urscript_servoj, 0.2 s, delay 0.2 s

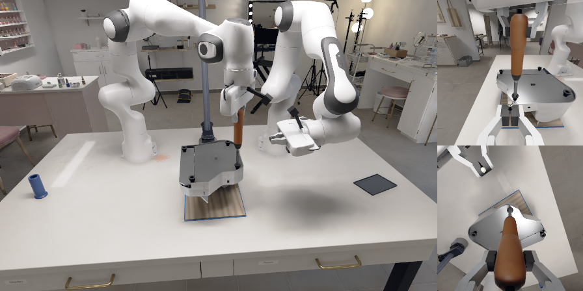R joints 32 11 17 99 -3 70 -11, 481 92 371, 1 1 -100, 86 -50 0, 35. L joints -43 4 37 141 79 87 36, 499 211 286, 0 -99 -11, -100 0 0, 2. Camera 1289 -27 695, -88 6 -47, 7 100 -2
servoj([0.5536, 0.1887, 0.2887, 1.7364, -0.0533, 1.2135, -0.1893]) # right
rq_move(145) # right
servoj([-0.7554, 0.0723, 0.6371, 2.4642, 1.3825, 1.5146, 0.6222]) # left
rq_move(248) # left

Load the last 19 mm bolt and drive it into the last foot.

servoj([0.5528, 0.1883, 0.2886, 1.7466, -0.0522, 1.2012, -0.1902]) # right
rq_move(176) # right
rq_move(240) # left
